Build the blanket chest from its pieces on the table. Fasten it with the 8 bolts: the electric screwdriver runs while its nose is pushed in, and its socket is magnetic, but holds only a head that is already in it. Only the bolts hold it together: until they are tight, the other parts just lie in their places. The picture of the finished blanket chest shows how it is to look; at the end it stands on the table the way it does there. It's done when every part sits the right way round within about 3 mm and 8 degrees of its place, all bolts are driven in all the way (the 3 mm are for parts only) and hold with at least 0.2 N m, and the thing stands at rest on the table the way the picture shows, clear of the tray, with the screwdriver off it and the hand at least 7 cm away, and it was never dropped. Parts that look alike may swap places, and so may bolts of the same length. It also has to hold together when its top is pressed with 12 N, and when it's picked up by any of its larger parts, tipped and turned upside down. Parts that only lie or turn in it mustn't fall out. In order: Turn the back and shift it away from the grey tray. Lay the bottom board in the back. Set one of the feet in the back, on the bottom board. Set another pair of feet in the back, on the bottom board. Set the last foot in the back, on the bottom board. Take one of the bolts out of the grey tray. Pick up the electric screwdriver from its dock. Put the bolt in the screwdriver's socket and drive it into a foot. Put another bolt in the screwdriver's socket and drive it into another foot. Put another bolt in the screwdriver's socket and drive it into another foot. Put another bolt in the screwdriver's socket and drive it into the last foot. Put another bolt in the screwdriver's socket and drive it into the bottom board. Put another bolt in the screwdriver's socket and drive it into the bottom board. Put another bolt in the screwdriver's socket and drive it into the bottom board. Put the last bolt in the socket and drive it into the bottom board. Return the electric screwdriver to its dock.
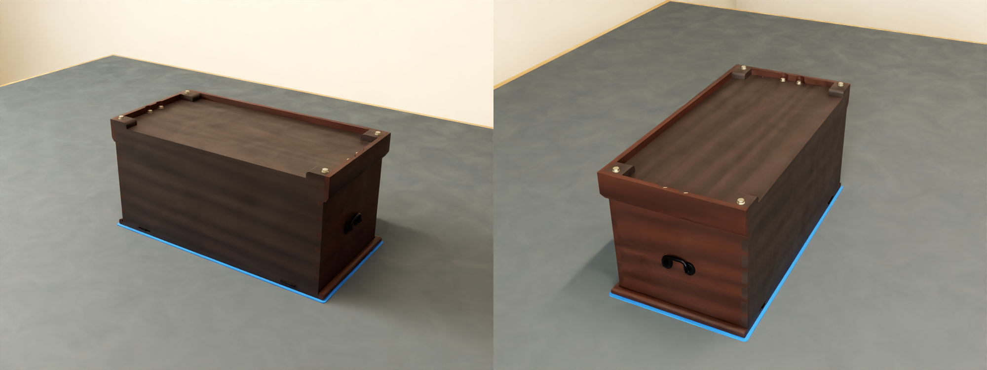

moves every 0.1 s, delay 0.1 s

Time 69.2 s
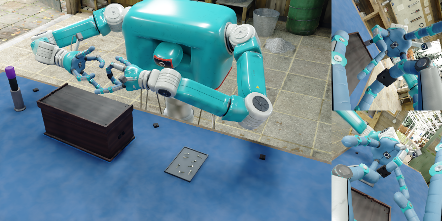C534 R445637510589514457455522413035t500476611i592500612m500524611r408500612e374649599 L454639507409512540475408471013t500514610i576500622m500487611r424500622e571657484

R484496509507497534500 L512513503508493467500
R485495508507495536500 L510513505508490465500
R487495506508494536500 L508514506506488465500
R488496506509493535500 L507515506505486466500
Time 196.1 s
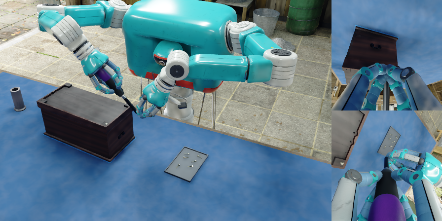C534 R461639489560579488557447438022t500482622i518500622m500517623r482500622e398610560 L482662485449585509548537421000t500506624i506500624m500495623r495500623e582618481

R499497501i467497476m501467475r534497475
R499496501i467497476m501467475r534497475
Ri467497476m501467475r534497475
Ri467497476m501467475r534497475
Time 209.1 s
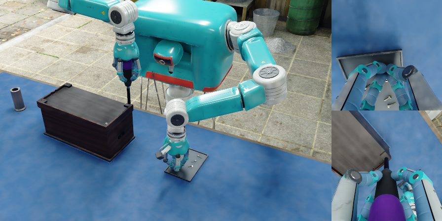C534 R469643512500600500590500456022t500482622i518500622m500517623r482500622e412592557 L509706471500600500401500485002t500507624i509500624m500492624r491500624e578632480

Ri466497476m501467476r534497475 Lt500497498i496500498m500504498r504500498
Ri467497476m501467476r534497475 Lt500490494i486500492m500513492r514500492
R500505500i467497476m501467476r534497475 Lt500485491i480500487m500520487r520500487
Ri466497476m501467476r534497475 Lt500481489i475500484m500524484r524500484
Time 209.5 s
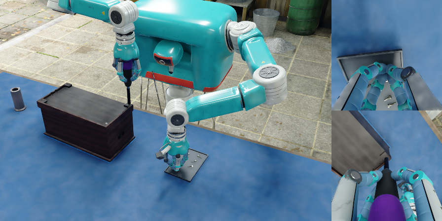C534 R469643512500600500590500456022t500482622i518500622m500517623r482500622e412592557 L509706471500600500401500485000t500506624i507500624m500495623r494500624e578632480

Ri466497476m501467476r534497475 L501498501t500482489
Ri467497476m501467476r534497475 L501495501
R500505501i466497476m501467476r534497475 L500491500
Ri466497476m501467476r534497475 L500483500
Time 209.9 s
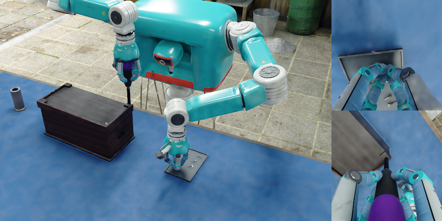C534 R469644512500600500590500456022t500482622i518500622m500517623r482500622e412592557 L509704471500600500401500485000t500505624i507500624m500495624r494500624e578631480

Ri467497476m501467476r534497475 L500477500
Ri467497476m501467476r534497475 L500477500
R499505501i467497476m501467476r534497475 L500482500
Ri467497476m501467476r534497475 L500488500
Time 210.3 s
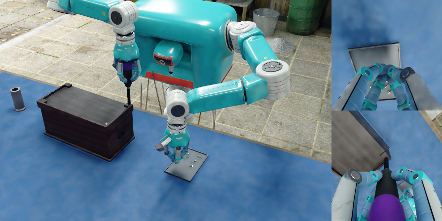C534 R469644512500600500590500456022t500482622i518500622m500517623r482500622e412592557 L509697471500600500401500485000t500505624i507500624m500495624r494500624e579628480

R500505501i467497476m501467476r534497475
Ri466497476m501467476r534497475
Ri467497476m501467476r534497475
R500505500i467497476m501467476r534497475
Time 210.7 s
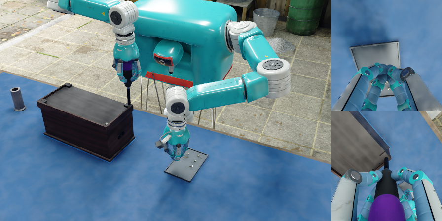C534 R469644512500600500590500456022t500482622i518500622m500517623r482500622e412592557 L509695471500600500401500485000t500505624i507500624m500495624r494500624e579626480

Ri467497476m501467476r534497475
Ri466497476m501467476r534497475
R500505501i466497476m501467476r534497475
Ri466497476m501467476r534497475
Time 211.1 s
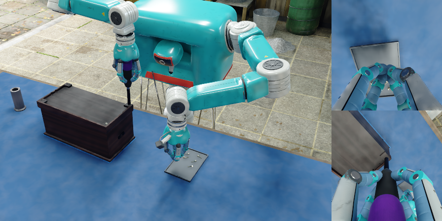C534 R469644512500600501590500456022t500482622i518500622m500517623r482500622e412592557 L509695471500600500401500485000t500505624i507500624m500495624r494500624e579626480

Ri467497476m501467476r534497475
R500505501i467497476m501467476r534497475
Ri467497476m501467476r534497475
Ri467497476m501467476r534497475
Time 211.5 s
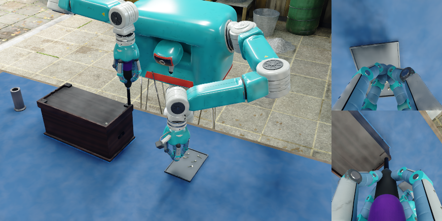C534 R469644512500600500590500456022t500482622i518500622m500517623r482500622e412592557 L509695471500600500401500485000t500505624i507500624m500495624r494500624e579626480

R500505501i467497476m501467476r534497475
Ri467497476m501467476r534497475
Ri467497476m501467476r534497475
Ri467497476m501467476r534497475
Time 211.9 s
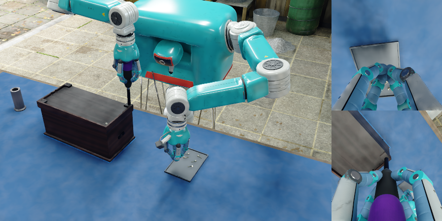C534 R469644512500600500590500456022t500482622i518500622m500517623r482500622e412592557 L509695471500600500401500485000t500505624i507500624m500495624r494500624e579626480

Ri467497476m501467476r534497475
Ri467497476m501467476r534497475
Ri467497476m501467476r534497475
Ri467497476m501467476r534497475
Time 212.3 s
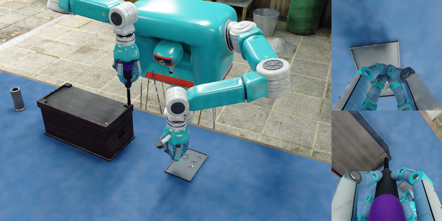C534 R469645512500600500590500456022t500482622i518500622m500517623r482500622e412592557 L509695471500600500401500485000t500505624i507500624m500495624r494500624e579626480

Ri467497476m501467476r534497475
Ri467497476m501467476r534497475
Ri467497476m501467476r534497475
Ri466497476m501467476r534497475
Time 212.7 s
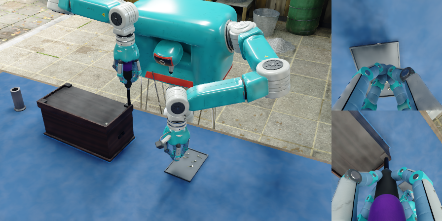C534 R469645512500600500590500456023t500482622i518500622m500518623r482500622e412592557 L509695471500600500401500485000t500505624i507500624m500495624r494500624e579626480

Ri466497476m501467476r534497475
Ri466497476m501467476r534497475
Ri466497476m501467476r534497475
Ri466497476m501467476r534497475
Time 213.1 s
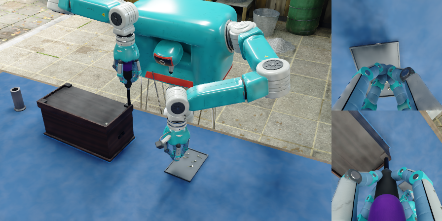C534 R469645512500600500590500456023t500482622i518500622m500518623r482500622e412592557 L509695471500600500401500485000t500505624i507500624m500495624r494500624e579626480

Ri466497476m501467476r534497475
Ri466497476m501467476r534497475
Ri466497476m501467476r534497475
Ri466497476m501467476r534497475
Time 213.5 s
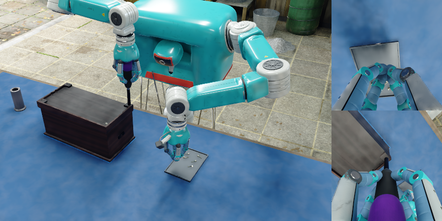C534 R469645512500600500590500456023t500482622i518500622m500518623r482500622e412592557 L509695471500600500401500485000t500505624i507500624m500495624r494500624e579626480

Ri466497476m501467476r534497475
Ri466497476m501467476r534497475
Ri466497476m501467476r534497475
Ri466497476m501467476r534497475
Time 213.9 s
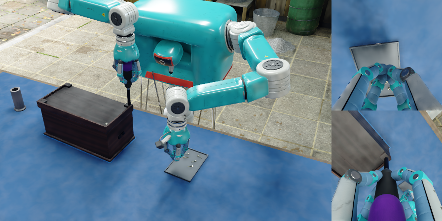C534 R469645512500600500590500456023t500482622i518500622m500518623r482500622e412592557 L509695471500600500401500485000t500505624i507500624m500495624r494500624e579626480

Ri466496476m501467476r534497475
Ri466496476m501467476r534497475
Ri466496476m501467476r534497475
Ri466496476m501467476r534497475
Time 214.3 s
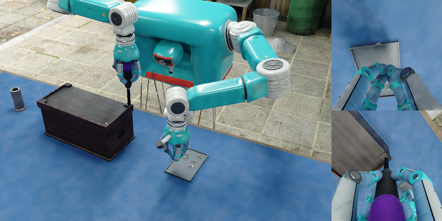C534 R469645512500600500590500456023t500482622i518500622m500518623r482500622e412592557 L509695471500600500401500485000t500505624i507500624m500495624r494500624e579626480

Ri466496476m501467476r534497475
Ri466496476m501467476r534497475
Ri466496476m501467476r534497475
Ri466496476m501467476r534497475
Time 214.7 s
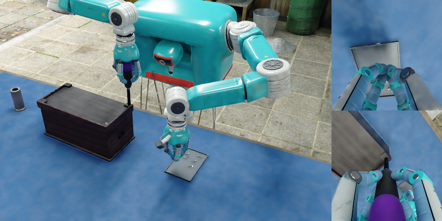C534 R469645512500600500590500456023t500482622i518500622m500518623r482500622e412592557 L509695471500600500401500485000t500505624i507500624m500495624r494500624e579626480

Ri466496476m501467476r534497475
Ri466496476m501467476r534497475
Ri466496476m501467476r534497475
Ri466496476m501467476r534497475
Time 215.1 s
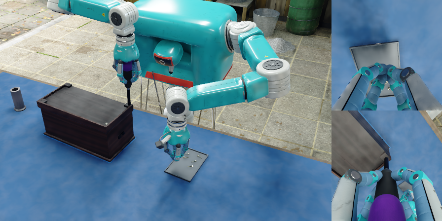C534 R469645512500600500590500456023t500482622i518500622m500518623r482500622e412592557 L509695471500600500401500485000t500505624i507500624m500495624r494500624e579626480

Ri466496476m501467476r534496475
Ri466496476m501467476r534496475
Ri466496476m501467476r534496475
Ri466496476m501467476r534496475
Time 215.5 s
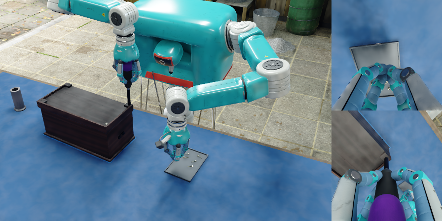C534 R469645512500600500590500456023t500482622i518500622m500518623r482500622e412592557 L509695471500600500401500485000t500505624i507500624m500495624r494500624e579626480

Ri466496476m501467476r534496475
R500503501i466496476m501467476r534496475 L499497501500498501500
R500501500i466496476m501467476r534496475 L497494502501494502500
R499497500500500500500i466496476m501467476r534496475 L494490503503489503500
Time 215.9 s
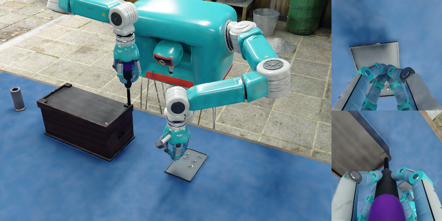C534 R469644512500600500590500456023t500482622i518500622m500518623r482500622e412592557 L508694471499600501402499481000t500505624i507500624m500495624r494500624e580626480

R499491501499500499500i466496476m501467476r534496475e499495504 L490485504505482504500
R496485501497500496500t500524485i466496476m501467476r534496475 L485480506506476505500
R492477500494500492500i466496476m501467476r534496475 L482476508508470506500
R487476499489500486500i466496476m501467476r534496475 L480473510510467507500
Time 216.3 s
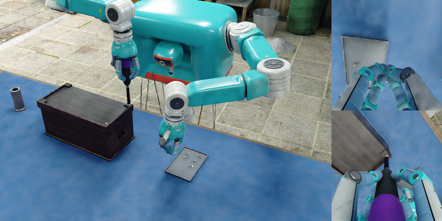C534 R467640511505600497590495456023t500482622i518500622m500518623r482500622e411591558 L503688473491599507411496454000t500505624i507500624m500495624r494500624e579625480

R481481497484500480500i466496476m501467476r534496475 L480474510512466506500
R478487496481500476500i466496476m501467476r534496475e450520537 L479474509514466505500e496493500
R478496494480500474500i466496476m501467476r534496475 L479474510515467504500
R481503492480500474500i466496476m501467476r534496475 L480474510516468503500
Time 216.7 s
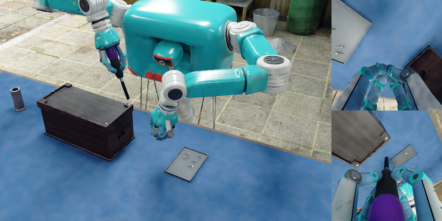C534 R460634509535590473582457462023t500482622i518500622m500518623r482500622e393596571 L494677477477595518446503416000t500505624i507500624m500495624r494500624e578623480

R487509490482500477500i466496476m501467476r534496475 L480475509518468502500
R493510489486500483500i466496476m501467476r534496475e482530518 L482476508517470501500
R499509491491500489500i466496475m501467476r534496474 L485479507515475500500
R502506494495500493500i466496475m501467476r534496474 L488483506513481500500
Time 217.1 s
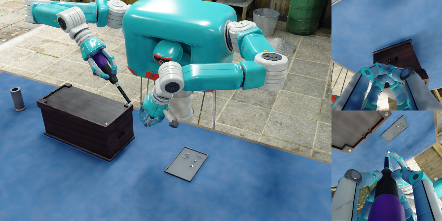C534 R455638503559567454564427476023t500482622i518500622m500518623r482500622e379611583 L485666481464589528489526404000t500505624i507500624m500495624r494500624e576620480

R502503497t500523485i466496475m501467476r534496474 L492489504509487500500
R502500499i466496475m501467476r534496474 L496493503505493500500
Ri466496475m501467476r534496474 L499496502
Rt500524485i466496476m501467476r534496475
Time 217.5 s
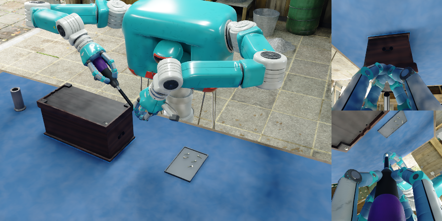C534 R456639502562563453561423478023t500482622i518500622m500517623r482500622e379615584 L482662482459585532505537407000t500505624i507500624m500495624r494500624e574619480

Ri466496476m501467476r534496475 L500499501500500500500
Ri466496475m501467476r534496474
Ri466496475m501467476r534496474
Ri466496475m501467476r534496474
Ri466496475m501467476r534496474 L501499501
Ri466496475m501467476r534496474
Ri466496475m501467476r534496474
Ri466496475m501467476r534496474
Ri466496475m501467476r534496474
Rt500523485i466496475m501467476r534496474
Ri466496475m501467476r534496474
Ri466496475m501467476r534496474
R501499501499500500500t500524485i466496475m501467476r534496475
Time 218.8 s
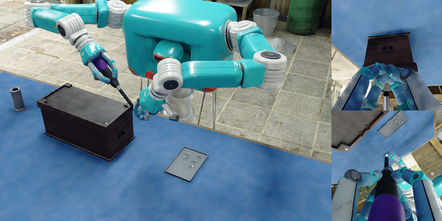C534 R456639502562563453561424478023t500482622i518500622m500517623r482500622e379615584 L481662482459585532505537407000t500505624i507500624m500495624r494500624e574619480

R507507503494503501500i466496475m501467476r534496475
R514514504489505502500i466496475m501467476r534496474
R513511503491503501500i466496475m501467476r534496474
R508505500i466496475m501467476r534496474
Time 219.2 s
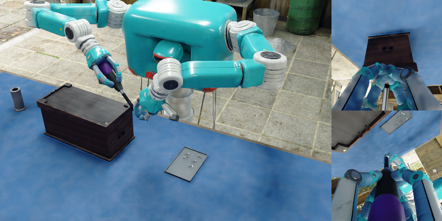C534 R460644502559558443561422484023t500482622i518500622m500517623r482500622e378616584 L482662482459585532505537407000t500505624i507500624m500495624r494500624e574619480

R504502499i466496475m501467476r534496474e502498497
R503500499i466496475m501467476r534496474
R502499500t500523485i466496475m501467476r534496474
R502498500501501500500i466496475m501467476r534496474
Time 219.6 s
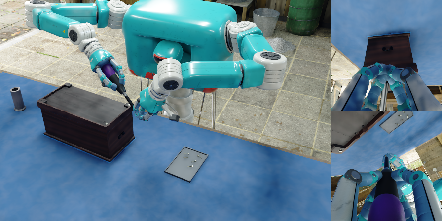C534 R461645502559557443561422484023t500482622i518500622m500518623r482500622e379615583 L482662482459586532505537407000t500505624i507500624m500496624r494500624e574620480

R501499500508508492500t500524485i466496475m501467476r534496475
R501499500516516484500i466496475m501467476r534496475
R501499500520521480500i466496475m501467476r534496474 Lr523500484
R501499500521521479500t500523485i466496475m501467476r534496474
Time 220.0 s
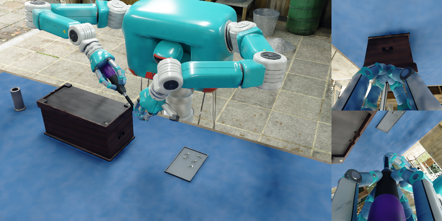C534 R461645501558557442538418457023t500482622i518500622m500517623r482500622e379615583 L482662482459586532505537407000t500505624i507500624m500495624r494500624e574620480

R501499500521521479500t500523486i466496476m501467477r534496475
R501499500522521479500i466496475m501467476r534496474
R502499501521521479500t500524485i466496475m501467476r534496474
R502499501519519482500i466496475m501467476r534496475e501497499
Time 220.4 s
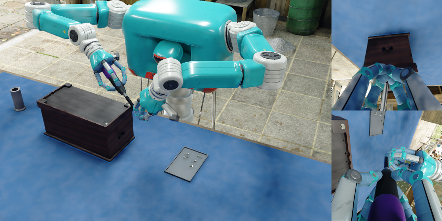C534 R462645501558557442500429429023t500482622i518500622m500517623r482500622e379616583 L482662482459586532505537407000t500505624i507500624m500495624r494500624e574620480

R503497499507505498500i466496475m501467476r534496474
R504493498493488516500t500523485i466496475m501467476r534496474
R506492497486479524500t500523486i466496476m501467477r534496475
R506492497485477526500t500523485i466496475m501467476r534496474
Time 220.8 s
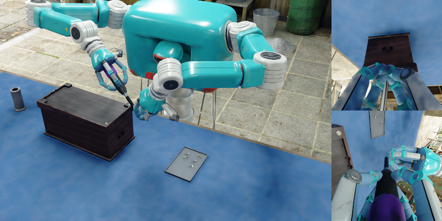C534 R463644500555563445504432427023t500482622i518500622m500517623r482500622e381613581 L482662482459586532505537407000t500505624i507500624m500495624r494500624e574620480

R505492498485475525500i466496475m501467476r534496474
R505492498486475523500t500524485i466496475m501467476r534496474
R503495499491484515500i466496475m501467476r534496474
R502497500t500523485i466496475m501467476r534496474e503494498
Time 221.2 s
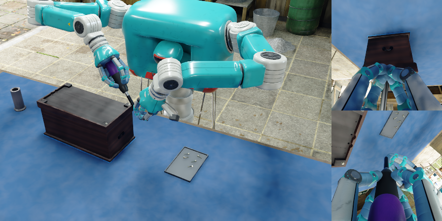C534 R464642499550570450551429452023t500482622i518500622m500517623r482500622e384610575 L481662482459585532505537407000t500505624i507500624m500495624r494500624e574620480

R500497501499499501500i466496475m501467476r534496474
R499496502i466496475m501467476r534496474
R499496502t500524485i466496475m501467476r534496475
Ri466496475m501467476r534496475
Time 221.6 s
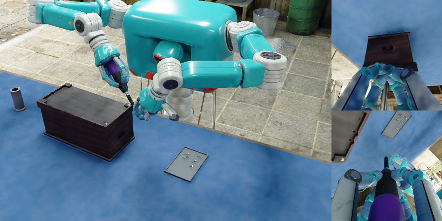C534 R464642499550571450554430454023t500482622i518500622m500517623r482500622e385608575 L481662482459585532505537407000t500505624i507500624m500495624r494500624e574620480

Ri466496475m501467476r534496474
Ri466496475m501467476r534496474
Ri466496475m501467476r534496474
Ri466496475m501467476r534496474 Lt500483489i477500484m500522484
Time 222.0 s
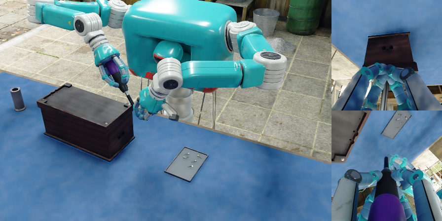C534 R464642499550571450554430454023t500482622i518500622m500517623r482500622e385608575 L481662482459585532505537407000t500505624i507500624m500495624r494500624e574620480

Ri466496475m501467476r534496474 Lt500490492i485500489m500514489r515500489
Ri466496475m501467476r534496474 Lt500503497i500500496m500499496r500500496
Ri466496475m501467476r534496474 Lt500514500i511500499m500488499r489500499
Ri466496475m501467476r534496474 Lt500512500i511500500m500487500r488500500
